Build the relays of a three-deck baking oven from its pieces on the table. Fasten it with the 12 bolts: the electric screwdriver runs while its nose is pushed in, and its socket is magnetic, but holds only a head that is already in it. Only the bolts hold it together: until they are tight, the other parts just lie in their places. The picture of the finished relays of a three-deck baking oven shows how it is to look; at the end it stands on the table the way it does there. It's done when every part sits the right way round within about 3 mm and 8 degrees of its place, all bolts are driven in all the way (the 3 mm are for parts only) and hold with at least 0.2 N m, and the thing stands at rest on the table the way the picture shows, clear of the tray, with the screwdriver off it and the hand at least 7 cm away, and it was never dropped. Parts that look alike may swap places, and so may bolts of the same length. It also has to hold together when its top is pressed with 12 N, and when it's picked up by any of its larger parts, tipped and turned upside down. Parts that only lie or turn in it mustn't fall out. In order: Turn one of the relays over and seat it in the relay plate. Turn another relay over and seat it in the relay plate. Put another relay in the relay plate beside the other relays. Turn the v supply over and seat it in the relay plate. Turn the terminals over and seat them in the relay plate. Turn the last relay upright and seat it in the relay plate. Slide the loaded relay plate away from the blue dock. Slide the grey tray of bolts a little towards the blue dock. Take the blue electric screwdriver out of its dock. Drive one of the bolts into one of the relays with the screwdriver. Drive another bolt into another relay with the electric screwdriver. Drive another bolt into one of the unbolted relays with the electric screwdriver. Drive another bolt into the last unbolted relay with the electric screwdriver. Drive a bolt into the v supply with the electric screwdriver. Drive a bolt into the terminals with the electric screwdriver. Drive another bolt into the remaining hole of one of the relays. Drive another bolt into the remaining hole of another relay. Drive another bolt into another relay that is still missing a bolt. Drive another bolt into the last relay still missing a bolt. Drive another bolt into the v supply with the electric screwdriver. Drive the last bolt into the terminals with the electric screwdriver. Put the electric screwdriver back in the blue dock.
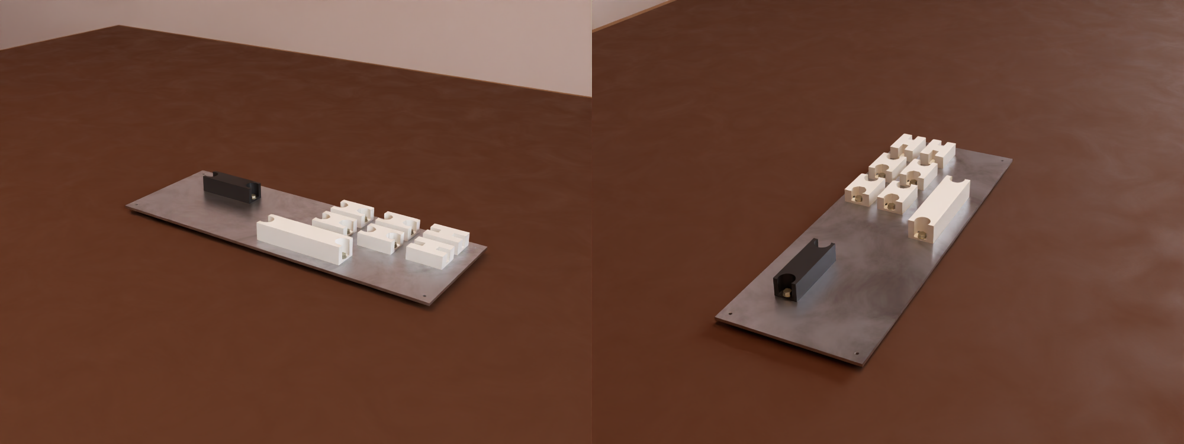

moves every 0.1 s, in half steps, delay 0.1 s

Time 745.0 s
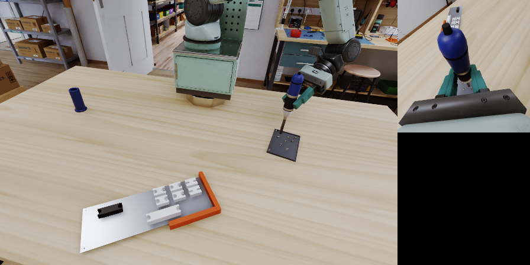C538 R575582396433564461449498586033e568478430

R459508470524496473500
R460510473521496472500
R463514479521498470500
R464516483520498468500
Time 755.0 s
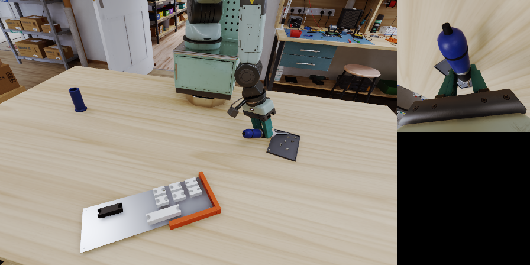C538 R561611392538592490449530581033e527476404

R492500523499526504500
R494500524499526504500
R494500524499526502500
R497500526499526502500
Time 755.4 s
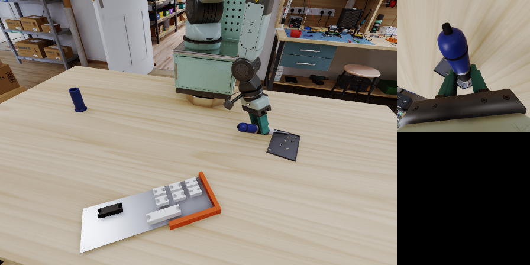C538 R560611398536592483466530589033e537475409

R499500527501524504500
R499500527501524504500
R500500525499526502500
R504500524501524502500
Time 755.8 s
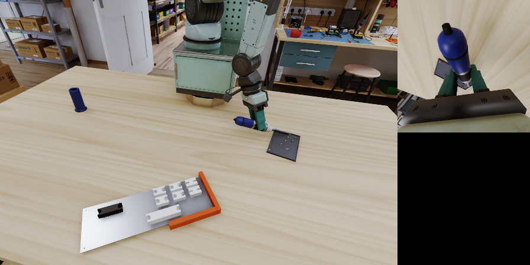C538 R560611403531592476483530594033e545475413

R508500521501522502500
R510500516501518502500
R513500509501512502500
R513500501501506502500
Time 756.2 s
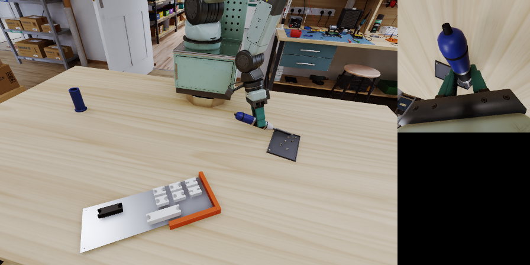C538 R561611407527592472498530595033e552476417

R512500497501502502500
R510500497501502502500
R510500499501504502500
R510500499
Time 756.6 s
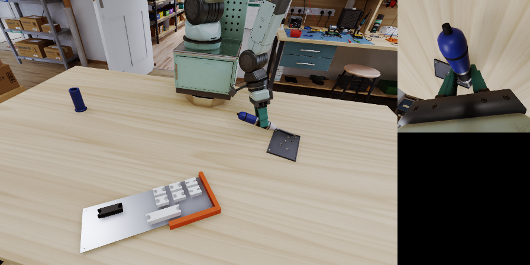C538 R564611407527592471501530596033e554475418

R510500499
R508500500
R506500500
R504500501
